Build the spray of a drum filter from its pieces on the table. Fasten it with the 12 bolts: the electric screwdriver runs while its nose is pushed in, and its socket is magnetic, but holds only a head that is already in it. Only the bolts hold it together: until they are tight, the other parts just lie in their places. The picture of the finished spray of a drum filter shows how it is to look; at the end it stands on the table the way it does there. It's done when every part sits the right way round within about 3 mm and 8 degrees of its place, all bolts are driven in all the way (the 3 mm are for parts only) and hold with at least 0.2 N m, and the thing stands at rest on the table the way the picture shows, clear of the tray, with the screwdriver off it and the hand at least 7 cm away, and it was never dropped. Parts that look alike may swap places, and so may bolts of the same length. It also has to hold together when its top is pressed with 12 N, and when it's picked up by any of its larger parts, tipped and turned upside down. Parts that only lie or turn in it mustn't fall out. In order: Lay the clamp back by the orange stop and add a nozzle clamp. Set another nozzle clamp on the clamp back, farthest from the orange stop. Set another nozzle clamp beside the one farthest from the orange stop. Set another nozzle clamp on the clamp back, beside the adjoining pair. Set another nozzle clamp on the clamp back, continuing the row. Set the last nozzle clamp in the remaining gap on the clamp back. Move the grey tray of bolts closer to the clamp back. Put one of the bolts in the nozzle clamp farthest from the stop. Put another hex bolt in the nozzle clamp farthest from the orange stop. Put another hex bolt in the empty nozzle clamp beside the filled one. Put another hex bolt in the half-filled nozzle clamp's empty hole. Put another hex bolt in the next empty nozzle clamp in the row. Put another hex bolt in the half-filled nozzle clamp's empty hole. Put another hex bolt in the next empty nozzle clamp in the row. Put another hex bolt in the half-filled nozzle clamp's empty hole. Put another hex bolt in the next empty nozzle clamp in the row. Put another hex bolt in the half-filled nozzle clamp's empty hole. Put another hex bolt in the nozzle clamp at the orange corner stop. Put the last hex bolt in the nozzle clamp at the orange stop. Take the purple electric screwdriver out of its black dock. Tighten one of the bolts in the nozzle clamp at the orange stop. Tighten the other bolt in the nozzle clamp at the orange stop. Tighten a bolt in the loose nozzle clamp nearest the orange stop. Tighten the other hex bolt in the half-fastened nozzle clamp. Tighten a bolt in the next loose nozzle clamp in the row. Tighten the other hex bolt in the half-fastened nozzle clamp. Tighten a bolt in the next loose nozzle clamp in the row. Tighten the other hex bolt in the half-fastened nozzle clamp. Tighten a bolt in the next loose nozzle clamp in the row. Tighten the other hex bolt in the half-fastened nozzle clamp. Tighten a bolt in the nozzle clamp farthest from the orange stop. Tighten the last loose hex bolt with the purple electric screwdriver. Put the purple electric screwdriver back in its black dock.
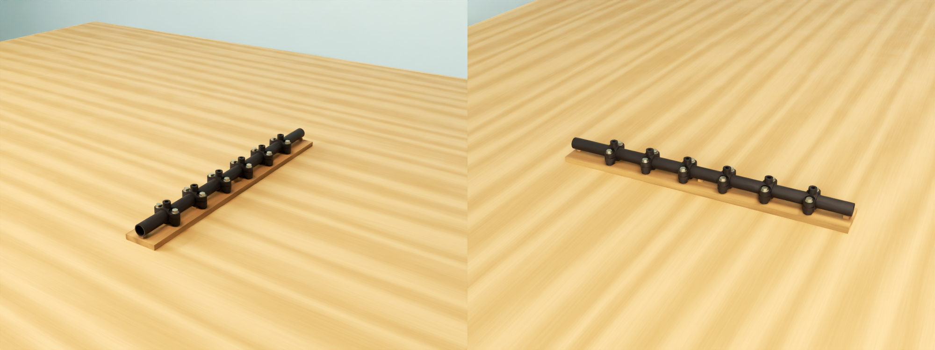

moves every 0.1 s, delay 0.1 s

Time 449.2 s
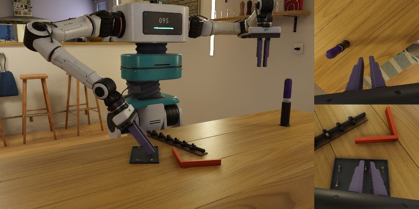C511 R497585488558582495492500400013e397488510 L621520588500600500400500500015e619475659

R500503500
hold
R499501501500500500487
Re501497499
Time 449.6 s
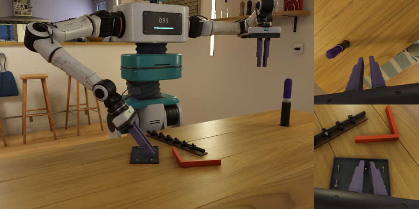C511 R497586488558581495492500400013e398489510 L621520588500600500400500500015e619475659

hold
R500501500
hold
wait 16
R500497499499500501500
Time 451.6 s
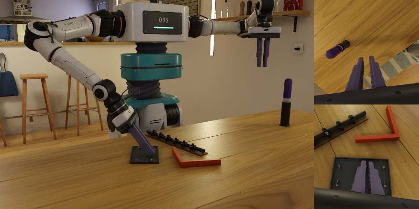C511 R496586488558582495492500400006e398488509 L621520588500600500400500500015e619474659

R500492500
R502487502496497504500
R504484506493495508500
R506485508491494511500
